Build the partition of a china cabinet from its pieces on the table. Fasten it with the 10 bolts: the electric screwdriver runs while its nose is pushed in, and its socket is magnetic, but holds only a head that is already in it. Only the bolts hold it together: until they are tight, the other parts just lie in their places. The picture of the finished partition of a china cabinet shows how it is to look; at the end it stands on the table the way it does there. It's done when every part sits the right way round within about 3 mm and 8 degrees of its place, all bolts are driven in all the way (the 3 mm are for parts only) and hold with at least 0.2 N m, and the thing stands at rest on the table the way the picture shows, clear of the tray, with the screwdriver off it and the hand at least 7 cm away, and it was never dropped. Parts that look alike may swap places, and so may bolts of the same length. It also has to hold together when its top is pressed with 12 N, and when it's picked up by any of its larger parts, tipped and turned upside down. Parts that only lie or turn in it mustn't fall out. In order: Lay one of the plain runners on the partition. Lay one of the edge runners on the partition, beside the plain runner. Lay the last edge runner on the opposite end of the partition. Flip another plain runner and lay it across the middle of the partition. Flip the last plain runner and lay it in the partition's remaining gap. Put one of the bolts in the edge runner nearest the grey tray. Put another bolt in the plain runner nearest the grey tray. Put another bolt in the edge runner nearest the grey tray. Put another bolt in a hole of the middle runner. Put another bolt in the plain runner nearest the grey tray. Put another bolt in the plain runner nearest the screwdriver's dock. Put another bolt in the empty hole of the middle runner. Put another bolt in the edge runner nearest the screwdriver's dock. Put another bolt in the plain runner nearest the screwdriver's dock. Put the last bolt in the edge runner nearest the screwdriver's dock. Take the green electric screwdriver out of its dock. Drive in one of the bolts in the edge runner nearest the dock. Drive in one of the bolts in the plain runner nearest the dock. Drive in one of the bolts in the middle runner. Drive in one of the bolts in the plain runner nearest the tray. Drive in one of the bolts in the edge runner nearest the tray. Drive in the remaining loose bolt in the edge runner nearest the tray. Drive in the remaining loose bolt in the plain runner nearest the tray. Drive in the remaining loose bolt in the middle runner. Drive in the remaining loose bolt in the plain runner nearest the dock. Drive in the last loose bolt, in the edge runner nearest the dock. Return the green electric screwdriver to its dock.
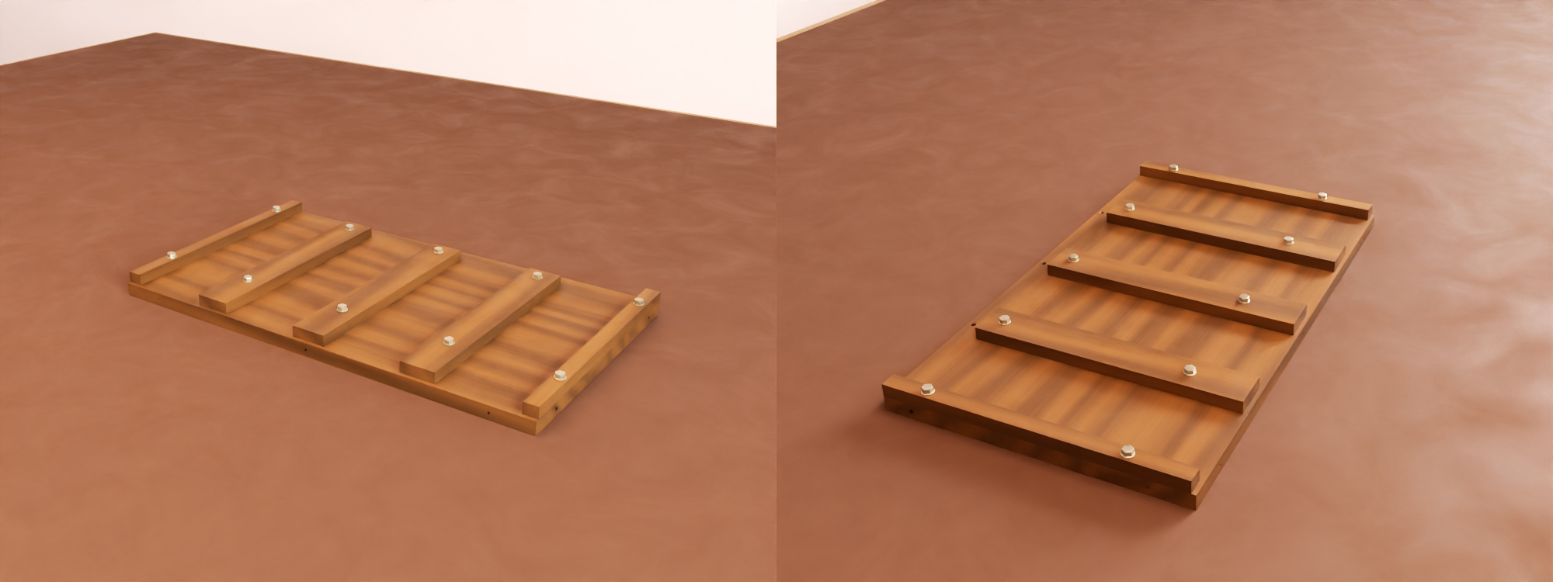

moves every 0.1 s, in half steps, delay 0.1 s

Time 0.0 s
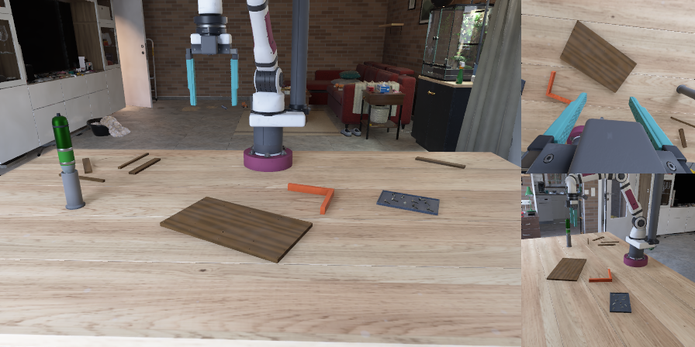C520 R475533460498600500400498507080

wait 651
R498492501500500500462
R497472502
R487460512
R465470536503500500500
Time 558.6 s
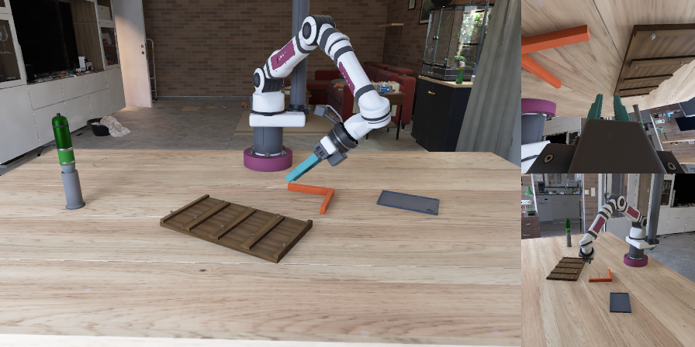C520 R521579465433571523447476419020

R601508495478510471500
R602510493481512472500
R606510491481512472500
R606510491484510472500
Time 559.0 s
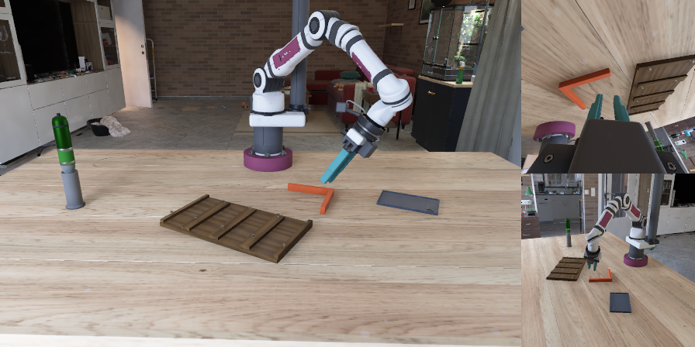C520 R543580464450585515436475427020

R604510489484510472500
R604512489485510474500
R604514489487510472500
R604516492490510473500
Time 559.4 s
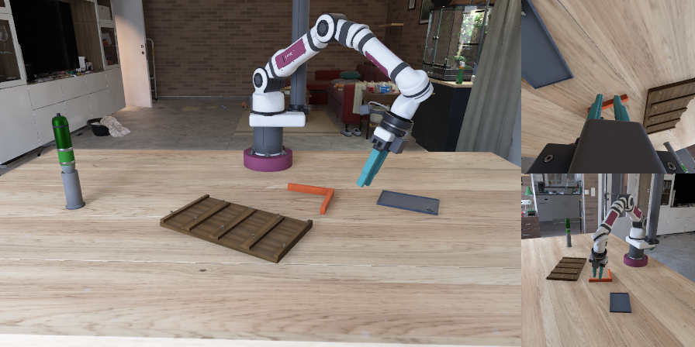C520 R565582463467594508427480434020

R604516495491508474500
R603518498491506474500
R602518499491506474500
R594518502493506478500
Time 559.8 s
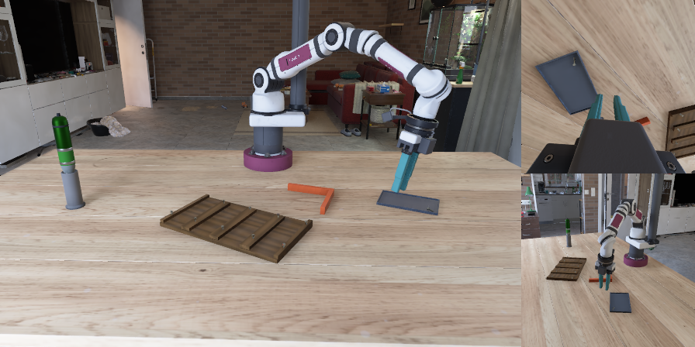C520 R584585462482598504422488439020

R582522506496506481500
R564528505495504484500
R544534502496502488500
R527534500498502491500
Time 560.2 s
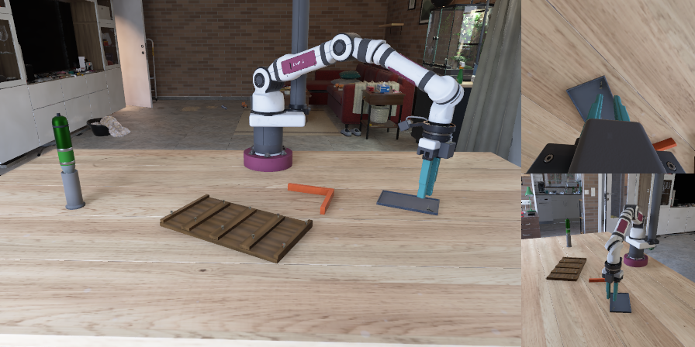C520 R603591463496600500418497443020

R512530499
R504520499
hold
hold
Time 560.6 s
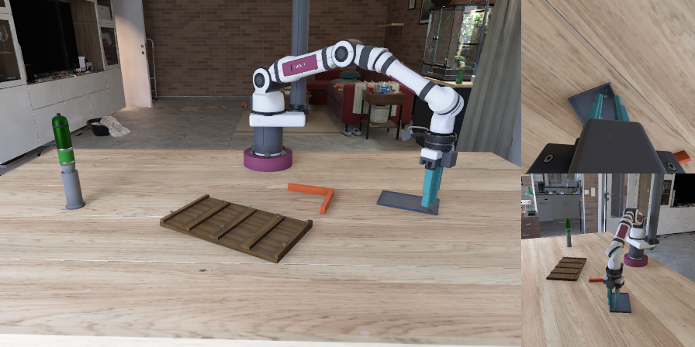C520 R605596463499600500418499443020

hold
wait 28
R500502500500500500480
hold
R500500500
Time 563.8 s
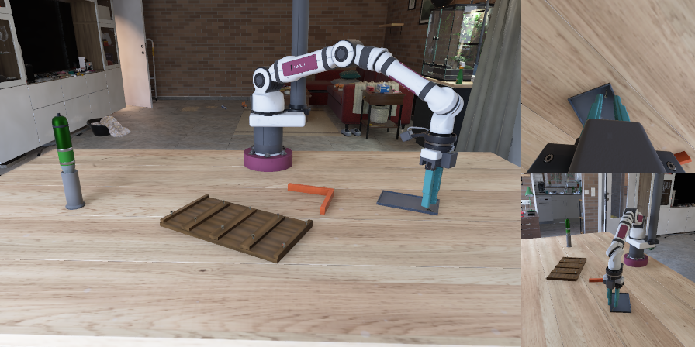C520 R605596463499600500418499443020

hold
hold
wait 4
R500504500
R498510501500498500500
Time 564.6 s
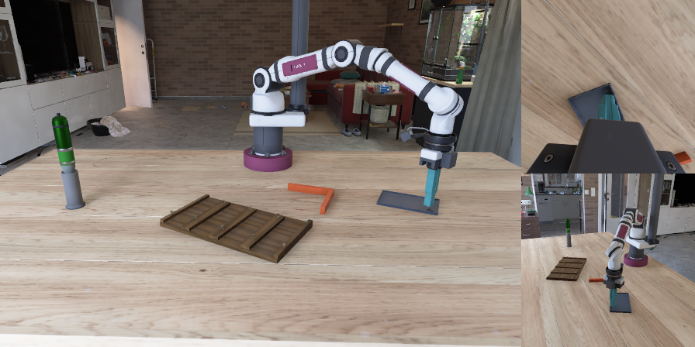C520 R605596463499600500418499443000

R498512501
R501510502
R505506504
R508502507
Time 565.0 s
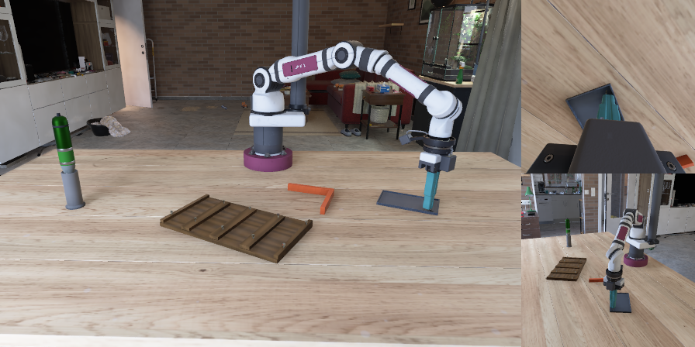C520 R605598464499600500418499443000

R510502510
R511502512
R511504512
R509502508
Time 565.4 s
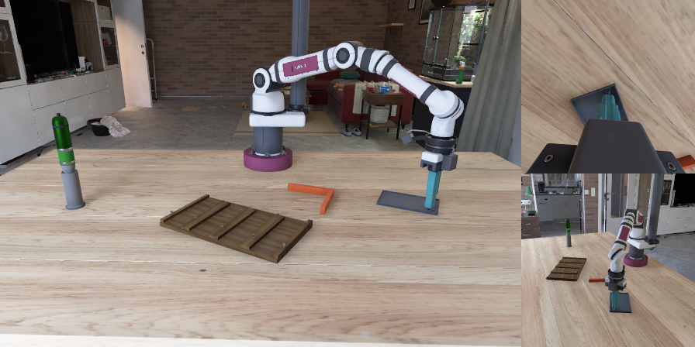C520 R607598465499600499418499443000

R505498506
R501496502499500498514
R499494498492500493512
R496492498484500489500
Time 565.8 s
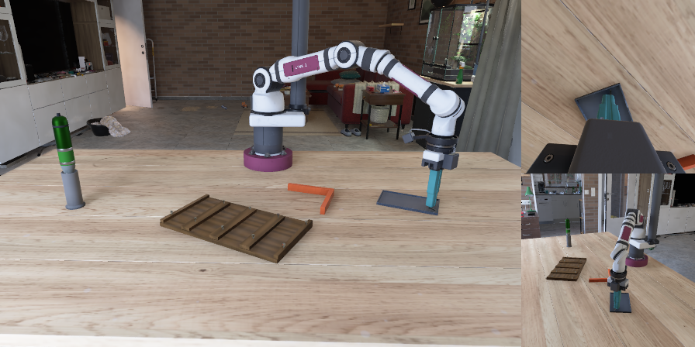C520 R608598467499600499418499442003

R495492496482500489500
R495492496483500488500
R496494498490500493500
R498498501496500498500
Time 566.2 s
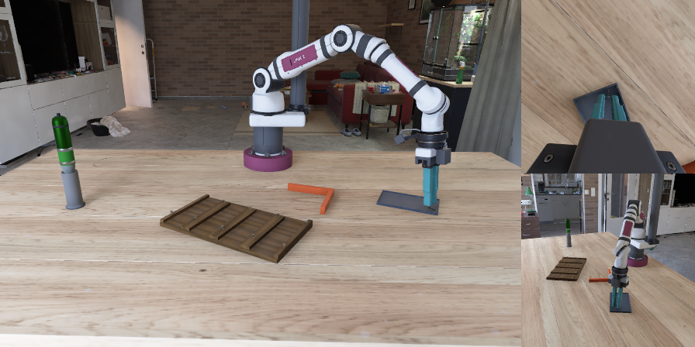C520 R607597466508599487418499443012

hold
R500500500
hold
hold
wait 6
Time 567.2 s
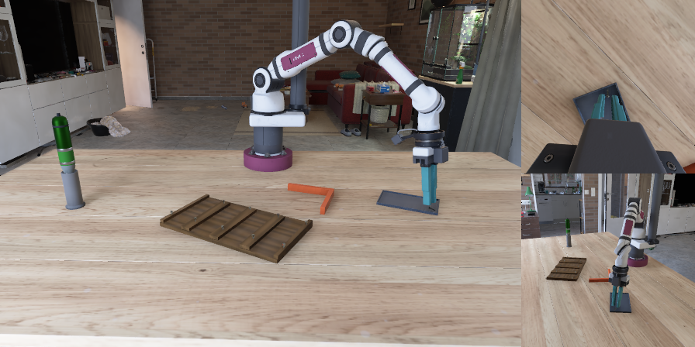C520 R607596466509598485418499443012

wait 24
R502502499500494500500
R502506499500484500500
R500512497500484500500
R500516500
R500514500
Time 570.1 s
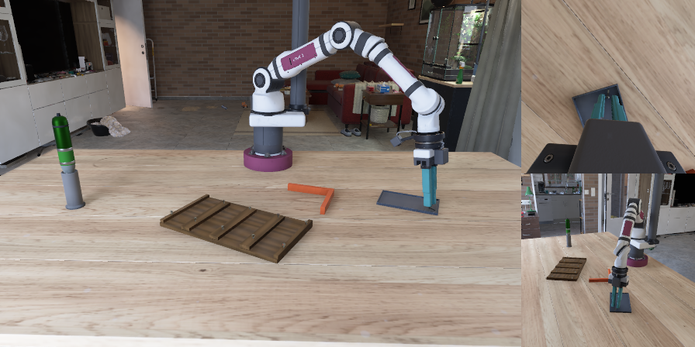C520 R607598466510599486423499436012

R500512500
hold
R500504500500500500497
hold
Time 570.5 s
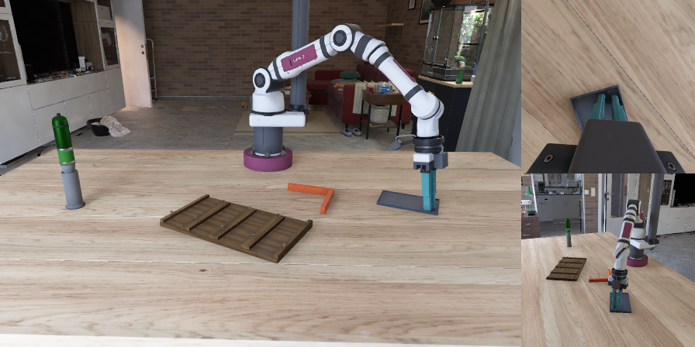C520 R607600466510598486424499436012

hold
R500504500500500500497
hold
hold
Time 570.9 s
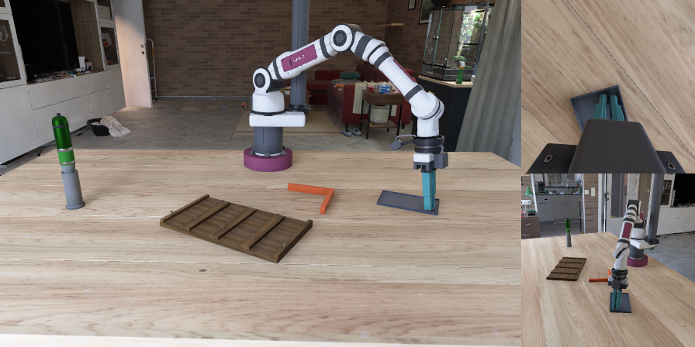C520 R607600466510599486424499435006

hold
R500504500500500500497
hold
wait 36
R497496500
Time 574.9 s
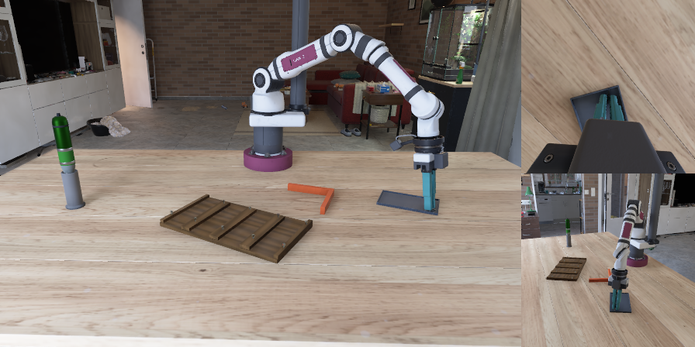C520 R607600466511599486424499435006

R496476501
R482454499501500504500
R448448494503500510500
R418454494504498515500
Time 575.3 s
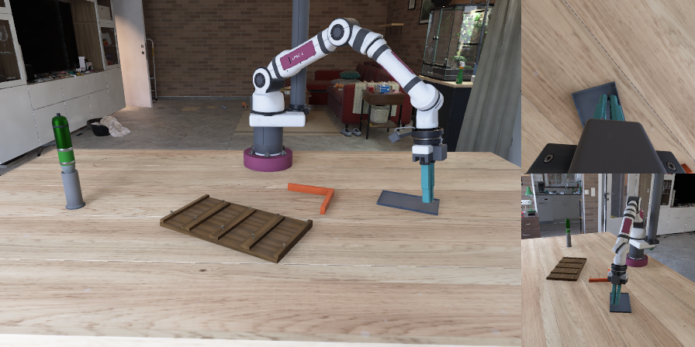C520 R604593466509599487424498435006

R402466496503498520500
R394476499505498524500
R391480501506498525500
R389482505506496525500
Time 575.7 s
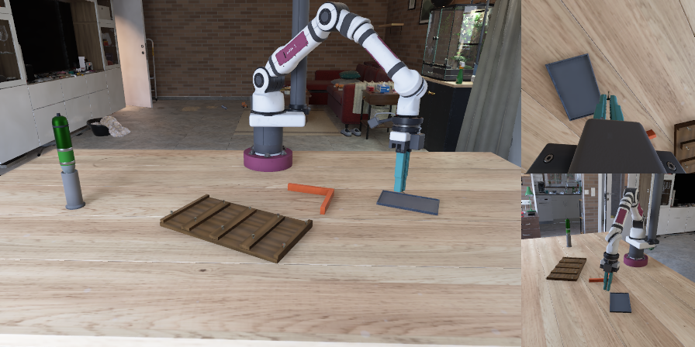C520 R586587465497599489425491434006

R388486511509496526500
R390486513510496527500
R391484514509494528500
R392486516510492527500
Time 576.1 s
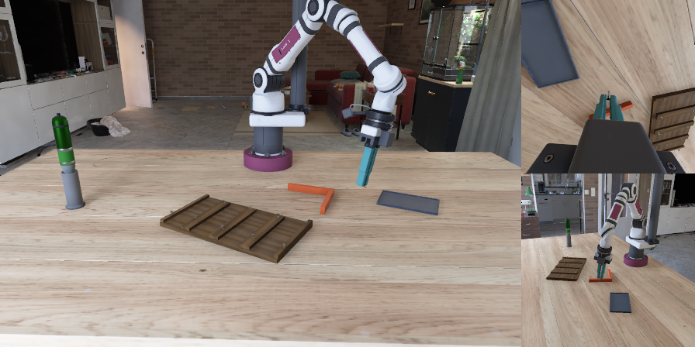C520 R562584466481598494430482431006

R393488517512492529500
R395488516513492530500
R391490514514490532500
R390492513517490532500
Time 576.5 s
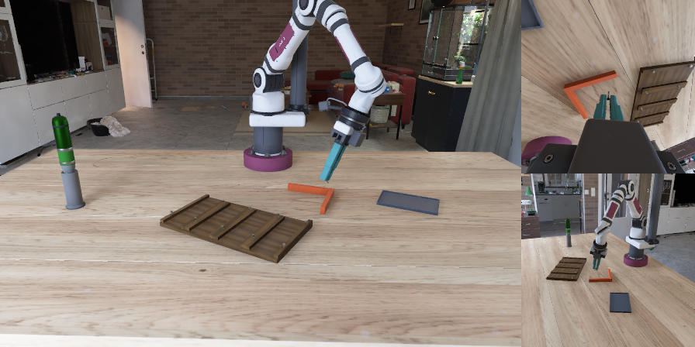C520 R537581470460592500440474425006

R390492510518490534500
R394492509518490534500
R399494508521490534500
R403498510522490533500
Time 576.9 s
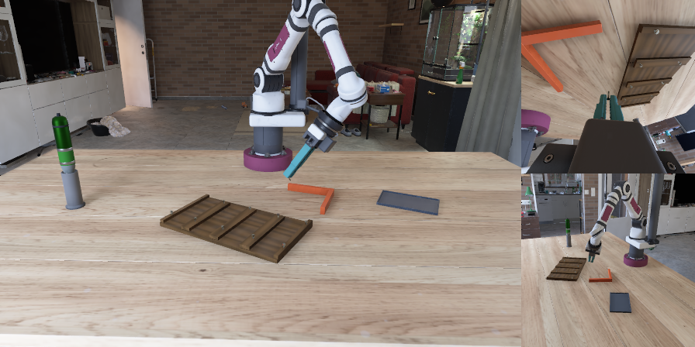C520 R516579472443582507450472418006

R404498512524490532500
R406500511523492530500
R404502509524494532500
R403506507526494531500
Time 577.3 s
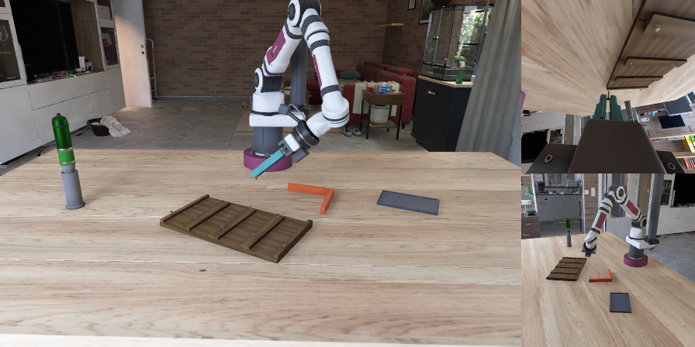C520 R493579474424563516463478410006

R402508506526496528500
R403510507526498525500
R410512510524500522500
R422518513520500520500
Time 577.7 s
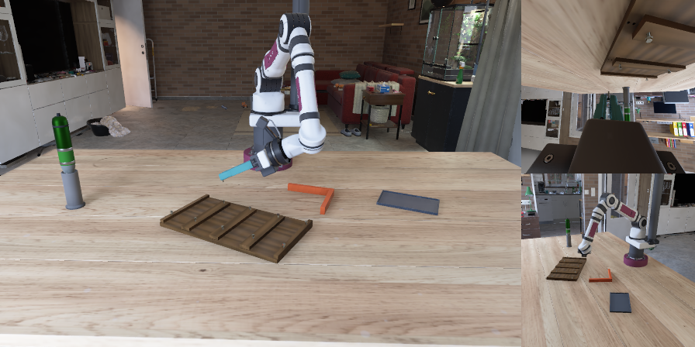C520 R472581475413543525467489406006

R440528513516500515500
R457534510510500510500
R478534507505500506500
R492530503
